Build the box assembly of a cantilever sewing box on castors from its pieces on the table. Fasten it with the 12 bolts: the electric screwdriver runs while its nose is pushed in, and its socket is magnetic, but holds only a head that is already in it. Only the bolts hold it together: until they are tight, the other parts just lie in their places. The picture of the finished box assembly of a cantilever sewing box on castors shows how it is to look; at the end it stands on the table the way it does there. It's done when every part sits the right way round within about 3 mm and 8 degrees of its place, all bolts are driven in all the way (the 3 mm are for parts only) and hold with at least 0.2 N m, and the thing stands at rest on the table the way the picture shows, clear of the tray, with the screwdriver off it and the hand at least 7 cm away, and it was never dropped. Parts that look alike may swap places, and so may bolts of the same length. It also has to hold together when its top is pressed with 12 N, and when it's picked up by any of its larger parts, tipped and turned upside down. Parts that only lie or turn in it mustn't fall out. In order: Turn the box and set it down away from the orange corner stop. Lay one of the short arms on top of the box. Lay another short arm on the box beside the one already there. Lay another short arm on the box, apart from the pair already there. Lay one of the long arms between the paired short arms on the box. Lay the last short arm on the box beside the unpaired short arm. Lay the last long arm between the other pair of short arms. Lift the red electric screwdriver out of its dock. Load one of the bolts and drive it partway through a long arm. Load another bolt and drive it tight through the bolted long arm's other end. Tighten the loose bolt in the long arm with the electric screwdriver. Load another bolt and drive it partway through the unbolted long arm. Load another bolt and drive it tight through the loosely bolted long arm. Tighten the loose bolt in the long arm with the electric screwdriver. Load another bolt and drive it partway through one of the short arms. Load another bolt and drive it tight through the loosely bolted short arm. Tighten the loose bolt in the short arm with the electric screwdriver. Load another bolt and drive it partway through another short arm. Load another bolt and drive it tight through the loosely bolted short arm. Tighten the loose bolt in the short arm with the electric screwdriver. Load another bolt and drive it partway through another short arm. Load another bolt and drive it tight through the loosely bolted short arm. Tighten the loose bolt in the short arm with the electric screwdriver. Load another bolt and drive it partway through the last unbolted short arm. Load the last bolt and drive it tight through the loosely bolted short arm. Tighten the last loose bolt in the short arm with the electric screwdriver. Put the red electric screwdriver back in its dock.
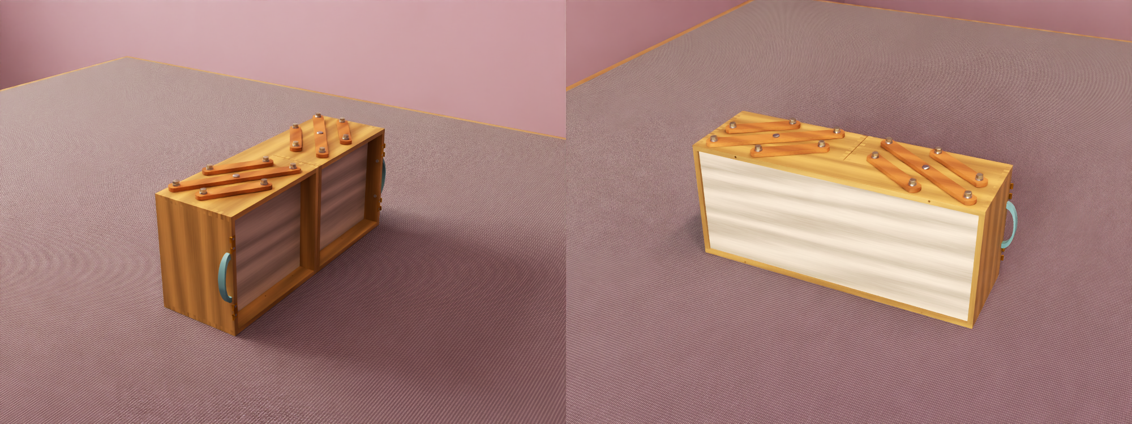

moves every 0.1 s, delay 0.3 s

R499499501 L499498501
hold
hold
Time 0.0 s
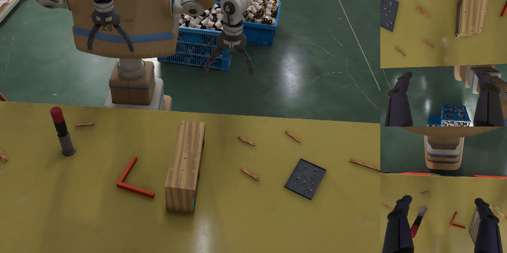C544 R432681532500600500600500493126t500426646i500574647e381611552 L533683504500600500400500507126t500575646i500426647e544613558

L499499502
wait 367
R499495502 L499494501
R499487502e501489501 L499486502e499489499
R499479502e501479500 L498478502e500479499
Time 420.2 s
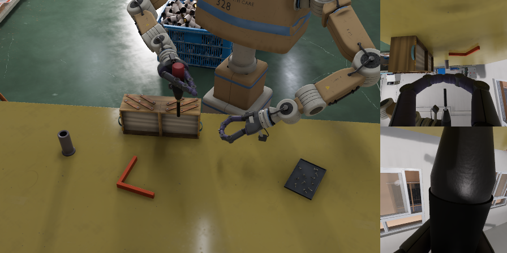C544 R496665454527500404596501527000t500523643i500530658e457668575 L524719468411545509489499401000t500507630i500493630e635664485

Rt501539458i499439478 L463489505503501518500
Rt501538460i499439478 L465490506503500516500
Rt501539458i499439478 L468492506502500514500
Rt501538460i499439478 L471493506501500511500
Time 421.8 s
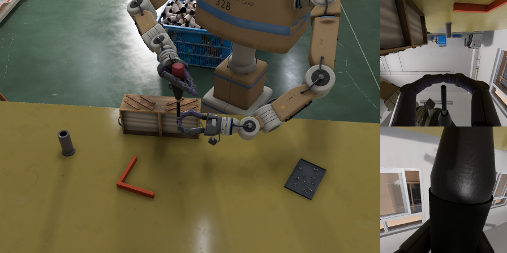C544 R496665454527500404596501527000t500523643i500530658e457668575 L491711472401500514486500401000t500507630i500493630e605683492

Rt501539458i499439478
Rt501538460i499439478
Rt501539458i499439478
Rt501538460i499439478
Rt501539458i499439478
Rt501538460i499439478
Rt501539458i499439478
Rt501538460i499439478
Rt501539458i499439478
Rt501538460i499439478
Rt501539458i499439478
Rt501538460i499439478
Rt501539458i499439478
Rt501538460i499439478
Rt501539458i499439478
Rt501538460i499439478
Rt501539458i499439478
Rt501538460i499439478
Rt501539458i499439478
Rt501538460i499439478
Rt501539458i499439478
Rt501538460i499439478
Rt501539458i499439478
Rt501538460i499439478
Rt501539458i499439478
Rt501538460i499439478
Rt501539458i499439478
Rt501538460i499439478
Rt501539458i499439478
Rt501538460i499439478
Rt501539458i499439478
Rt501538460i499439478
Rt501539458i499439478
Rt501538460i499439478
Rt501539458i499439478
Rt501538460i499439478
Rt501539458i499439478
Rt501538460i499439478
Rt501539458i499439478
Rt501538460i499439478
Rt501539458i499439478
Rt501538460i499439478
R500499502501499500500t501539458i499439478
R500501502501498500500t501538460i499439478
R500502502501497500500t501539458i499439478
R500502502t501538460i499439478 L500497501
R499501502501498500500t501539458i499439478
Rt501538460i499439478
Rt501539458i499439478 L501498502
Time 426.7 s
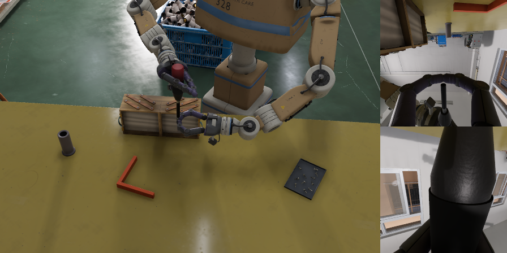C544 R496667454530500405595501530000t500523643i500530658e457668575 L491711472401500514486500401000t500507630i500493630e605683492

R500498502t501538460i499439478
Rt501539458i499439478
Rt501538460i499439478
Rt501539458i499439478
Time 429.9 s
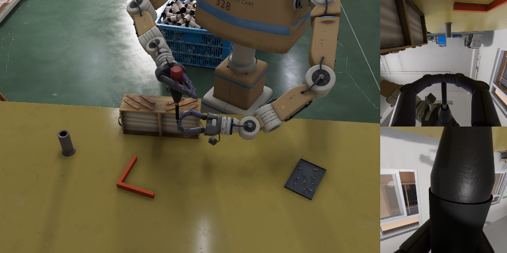C544 R496668454534500406594500534000t500523643i500530658e457668575 L491710472401500514486500401000t500507630i500493630e605683492

R498499501501503501500t501538460i499439478
R497498501501505500500t501539458i499439478
R496498501500507500500t501538460i499439478
R497498501500507500500t501539458i499439478 L500499502
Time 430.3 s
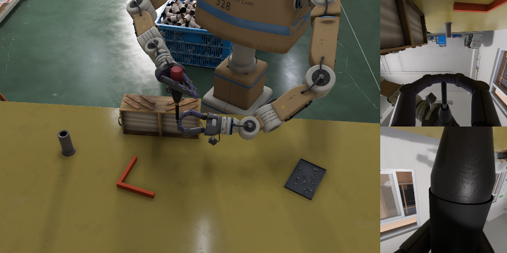C544 R497669454536500407593501536000t500523643i500530658e457667575 L491710472401500514486500401000t500507630i500493630e605683492

R498498501501505500500t501538460i499439478
R499498502501503500500t501539458i499439478
R500497502500500500500t501538460i499439478
R501498502500498500500t501539458i499439478
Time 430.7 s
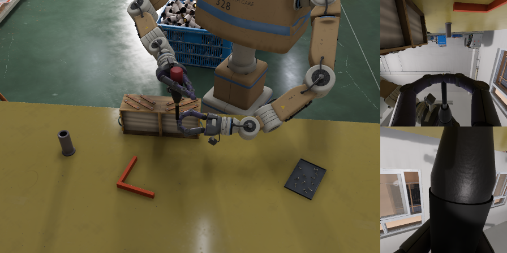C544 R495669453528500404596501528000t500523643i500530658e457669575 L491711472401500514486500401000t500507630i500493630e605683492

R502498502501496500500t501538460i499439478
R502498502501496500500t501539458i499439478
R501498502t501538460i499439478
Rt501539458i499439478
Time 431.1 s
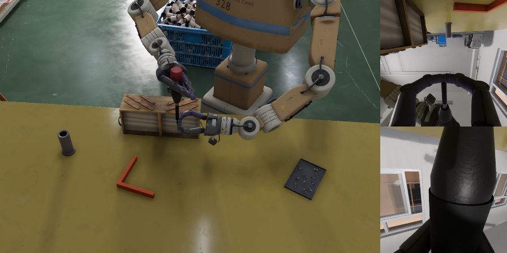C544 R495669453528500404596500528000t500523643i500530658e458669575 L491711472401500514486500401000t500507630i500493631e605683492

R501498502501499501500t501538460i499439478
R500497502t501539458i499439478
R499495502t501538460i499439478
R500493502t501539458i499439478
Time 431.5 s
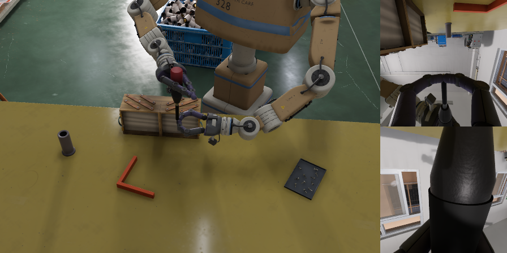C544 R496669454531500405595500531000t500523643i500530658e457669575 L491711472401500514486500401000t500507630i500493631e605683492

R500491501t501538460i499439478
R500490501t501539458i499439478 L501497502
R500491502t501538460i499439478
R500493503t501539458i499439478 L500498501i500502499
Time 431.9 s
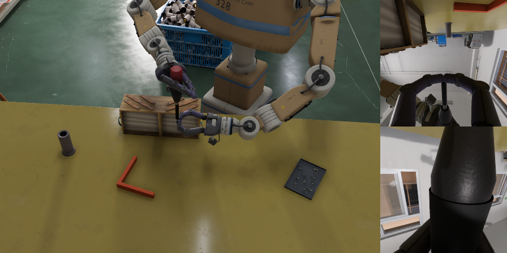C544 R496668454532500405595501532000t500523643i500530658e457668575 L491711472401500514486500401000t500507630i500493631e605683492

Rt501538460i499439478 L500499501
Rt501539458i499439478
Rt501538460i499439478
Rt501539458i499439478
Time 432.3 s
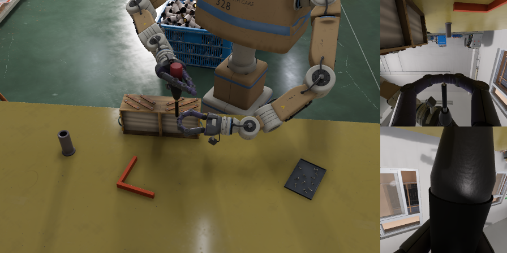C544 R496665454532500405595501532000t500523643i500530658e456667575 L491710472401500514486500401000t500506629i500494630e605683492

Rt501538460i499439478
Rt501539458i499439478
Rt501538460i499439478
Rt501539458i499439478
Rt501538460i499439478
Rt501539458i499439478
Rt501538460i499439478
Rt501539458i499439478
Rt501538460i499439478
Rt501539458i499439478
Rt501538460i499439478
Rt501539458i499439478
Rt501538460i499439478
Rt501539458i499439478
Rt501538460i499439478
Rt501539458i499439478
Rt501538460i499439478
Rt501539458i499439478
Rt501538460i499439478
Rt501539458i499439478
Rt501538460i499439478
Rt501539458i499439478
Rt501538460i499439478
Rt501539458i499439478
Rt501538460i499439478
Rt501539458i499439478
Rt501538460i499439478
Rt501539458i499439478
Rt501538460i499439478
Rt501539458i499439478
Rt501538460i499439478
Rt501539458i499439478
Rt501538460i499439478
Rt501539458i499439478
Rt501538460i499439478
Rt501539458i499439478
Rt501538460i499439478
Rt501539458i499439478
Rt501538460i499439478
Rt501539458i499439478
Rt501538460i499439478
Rt501539458i499439478
Rt501538460i499439478
Rt501539458i499439478
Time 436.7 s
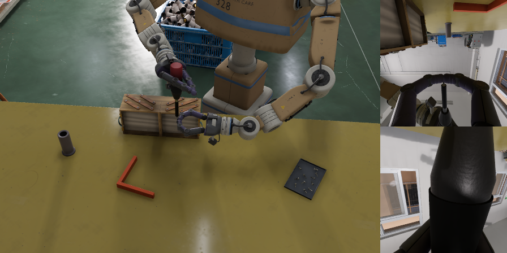C544 R496665454532500405595501532000t500523643i500530658e456667575 L491711472401500514486500401000t500506629i500494630e605683492

Rt501538460i499439478
Rt501539458i499439478
Rt501538460i499439478
Rt501539458i499439478
Rt501538460i499439478
Rt501539458i499439478
Rt501538460i499439478
Rt501539458i499439478
Rt501538460i499439478
Rt501539458i499439478
Rt501538460i499439478
Rt501539458i499439478
Rt501538460i499439478
Rt501539458i499439478
Rt501538460i499439478
Rt501539458i499439478
Rt501538460i499439478
Rt501539458i499439478
Rt501538460i499439478
Rt501539458i499439478
Rt501538460i499439478
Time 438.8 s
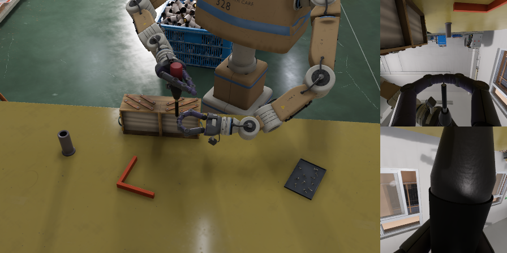C544 R496665454532500405595501532000t500523643i500530658e456667575 L491711472401500514486500401000t500506629i500494630e605683492

Rt501539458i499439478
Rt501538460i499439478
Rt501539458i499439478
Rt501538460i499439478
Rt501539458i499439478
Rt501538460i499439478
Rt501539458i499439478
Rt501538460i499439478
Rt501539458i499439478
Rt501538460i499439478
Rt501539458i499439478
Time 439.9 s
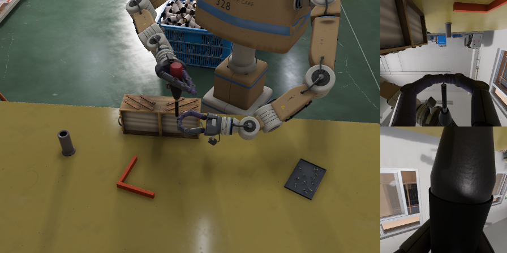C544 R496665454532500405595501532000t500523643i500530658e456667575 L491711472401500514486500401000t500506629i500494630e605683492

Rt501538460i499439478
Rt501539458i499439478
Rt501538460i499439478
Rt501539458i499439478
Rt501538460i499439478
Rt501539458i499439478
Rt501538460i499439478
Rt501539458i499439478
Rt501538460i499439478
Rt501539458i499439478
Rt501538460i499439478
Rt501539458i499439478
Rt501538460i499439478
Rt501539458i499439478
Rt501538460i499439478
Rt501539458i499439478
Rt501538460i499439478
Rt501539458i499439478
Rt501538460i499439478
Rt501539458i499439478
Rt501538460i499439478
Rt501539458i499439478
Rt501538460i499439478
Rt501539458i499439478
Rt501538460i499439478
Rt502539458i499439478
Rt501538460i499439478 Li500501499
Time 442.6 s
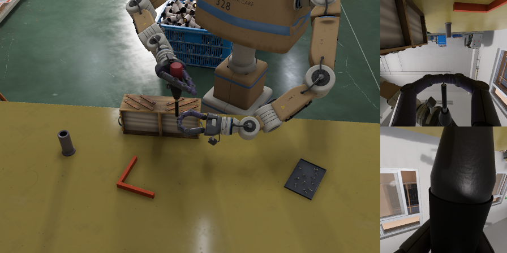C544 R496665454532500405595501532000t500523643i500530658e456667575 L491711472401500514486500401000t500506629i500494630e605683492

Rt502539458i499439478 Lt500502500i500498500
Rt501538460i499439478 Lt500505501i500495501
Rt502539458i499439478 Lt500506501i500494501
Rt502538460i499439478
Rt502539458i499439478
Rt502538460i499439478
Rt502539458i499439478
Rt502538460i499439478 L502498502t500502500i500498500
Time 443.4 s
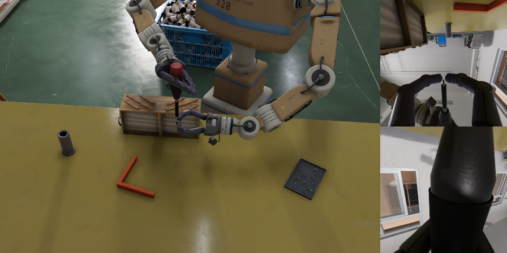C544 R496665454532500405595501532000t500523643i500530658e456667575 L491711472401500514486500401005t500511630i500489631e605683492

Rt502539458i499439478 L504499501t500501500i500499500
R500498503t502538460i499439478 L507499501t500502500i500498500
R498499505t502539458i499439478 L510498502500499499500
R494500509t502538460i499439478 L509495508500498496500
R489502515t502539458i499439478 L506491514499497493500
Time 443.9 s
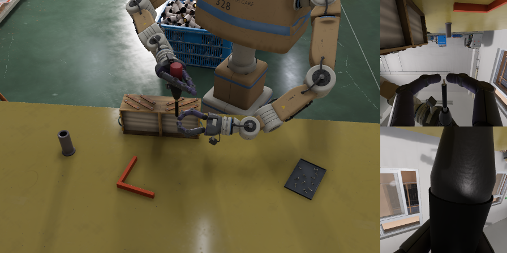C544 R496665454532500405595501532000t500523643i500530658e456667575 L491711472401500514486500401009t500513630i500487631e606683492

R484505521t502538460i499439478 L499487524499496488500
R480507526t502539458i499439478 L493484534500494484500
R476507530t502538460i499439478 L489481541500492481500
R475508532t502539458i499439478 L487481544499491479500e483477488
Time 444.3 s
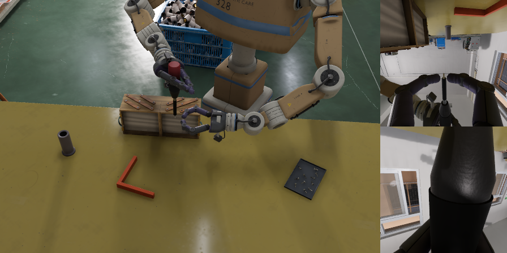C544 R493666457532500405595501532000t500523643i500530658e453668578 L494709474401505511489501401011t500514630i500486631e613681490

R475508532t502538460i499439478 L486482542498492480500
R476509530t502539458i499439478 L487484536498492482500
R479508527t502538460i499439478 L491486527499493486500
R483508522501499500500t502539458i499439478 L495490518499495490500
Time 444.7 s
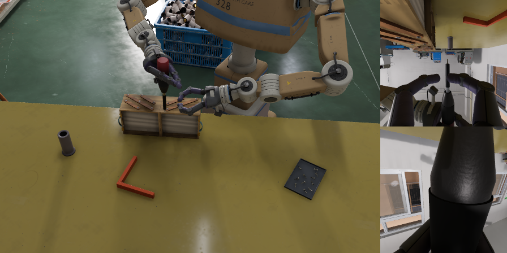C544 R484670468531500405595501531000t500523643i500530658e445671589 L490703489405530501500503400011t500514630i500486631e613674486

R488508517t502538460i499439478 L498494511
R493507511t502539458i499439478
R498506506t502538460i499439478 L501499501500500499500
R500503502t502539458i499439478 L501499500
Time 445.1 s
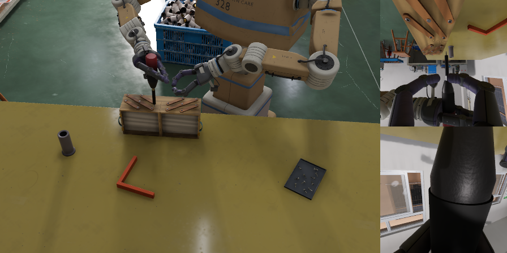C544 R474674479532501405595501532000t500523643i500530658e438673601 L486699500413548491510500401011t500514630i500486631e600666484

R501501501500500500500t502538460i499439478
Rt502539458i499439478
Rt502538460i499439478
Rt502539458i499439478
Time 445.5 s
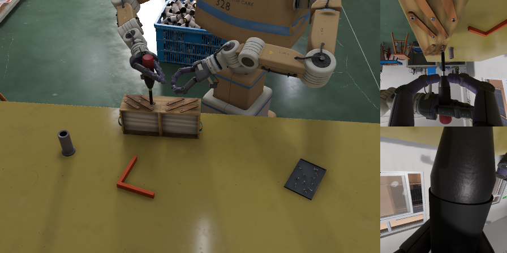C544 R472677482532501405595500532000t500523643i500530658e438674604 L486699502414550491511500401011t500514630i500486631e598665484

Rt502538460i499439478
Rt502539458i499439478
Rt502538460i499439478
Rt502539458i499439478
Rt502538460i499439478
Rt502539458i499439478
Rt502538460i499439478
Rt502539458i499439478
Rt502538460i499439478
Rt502539458i499439478
Rt502538460i499439478
Rt502539458i499439478
Rt502538460i499439478
Rt502539458i499439478
Rt502538460i499439478
Rt502539458i499439478
Rt502538460i499439478
Rt502539458i499439478
Rt502538460i499439478
Rt502539458i499439478
Rt502538460i499439478
Rt502539458i499439478
Rt502538460i499439478
Rt502539458i499439478
Rt502538460i499439478
Rt502539458i499439478
Rt502538460i499439478
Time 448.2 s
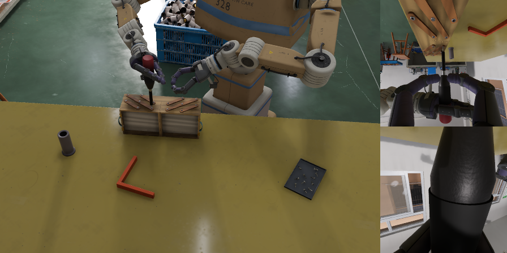C544 R472678482532500405595500532000t500523643i500530658e438675604 L486699502414550491511500401011t500514630i500486631e598665484

Rt502539458i499439478
Rt502538460i499439478
R501499501t502539458i499439478
Rt502538460i499439478
R501500500t502539458i499439478
Rt502538460i499439478e499495496
R501500500t502539458i499439478
Rt502538460i499439478
R501500501t502539458i499439478
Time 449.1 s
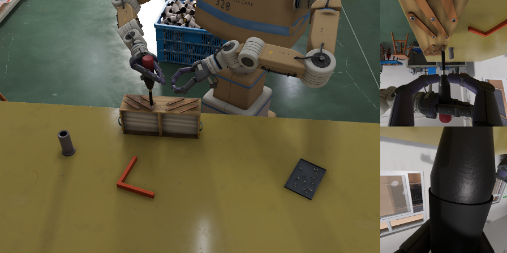C544 R472678482532500405595500532000t500523643i500530658e438675604 L486699502414550491511500401011t500514630i500486631e598665484

R501500500t502538460i499439478
Rt502539458i499439478
Rt502538460i499439478
Rt502539458i499439478
Rt502538460i499439478
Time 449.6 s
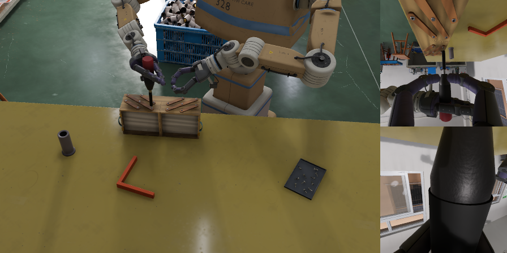C544 R472679481532500405595500532000t500523643i500530658e438674603 L486699502414550491511500401011t500514630i500486631e598665484

Rt502539458i499439478
Rt502538460i499439478
Rt502539458i499439478
Rt502538460i499439478
Rt502539458i499439478
Rt502538460i499439478
Rt502539458i499439478
Rt502538460i498439478
